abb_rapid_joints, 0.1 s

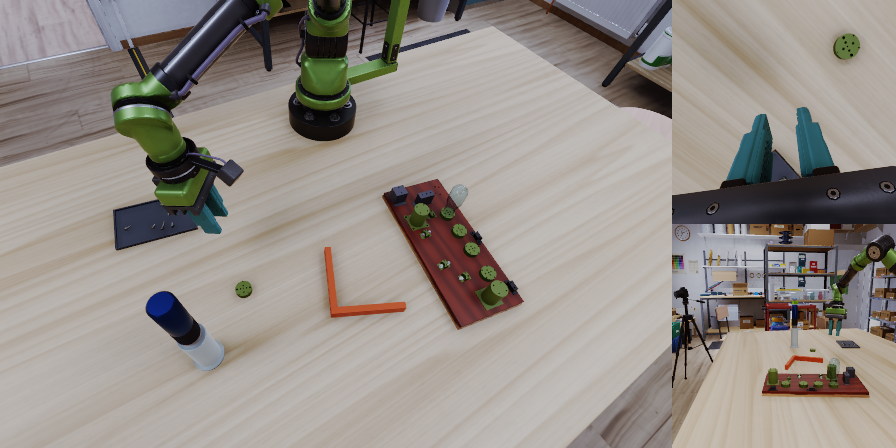R joints 26 39 -48 98 19 78 16, 239 -354 89, 12 14 -98, 79 -62 0, 26. Camera 622 -380 588, -45 34 -83, 52 85 7
MoveAbsJ [26.2,38.9,-47.9,97.8,18.9,78.4,16.4], vmax, fine, tool0;
g_MoveTo 25.9;

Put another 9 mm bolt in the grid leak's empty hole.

MoveAbsJ [32.5,39.8,-47.4,99.1,20.4,77.9,12.3], vmax, fine, tool0;
